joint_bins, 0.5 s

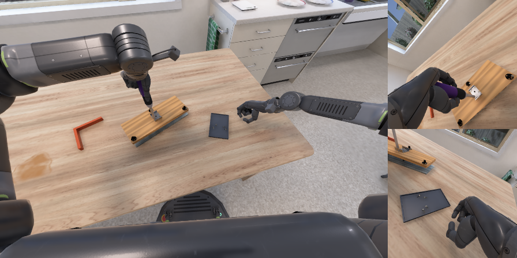R joints 96 65 -119 97 116 -25 -13, 482 -270 34, -13 28 -95, 87 49 2, 2, tips 17 35 106, 18 59 107, 6 43 74, -10 40 66, -22 39 60. L joints 104 35 -91 111 65 -102 95, 490 152 214, -8 8 -99, -90 -43 4, 23, tips 15 -26 124, 23 -65 125, 6 -64 125, -10 -43 56, -22 -42 51. Torso joints 246. Base. Head -3 53. Camera 107 -6 560, 53 -3 -85, -6 -100 0

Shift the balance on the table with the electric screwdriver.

128 128 128 128 128 128 128 3 128 128 128 128 128 128 128 128 128 128 128 128 128 128 128 126 133 128 131 124 139 113 21 128 128 128 128 128 128 128 128 128 128 128 128 128 128 128 128 128 128 128 128 128
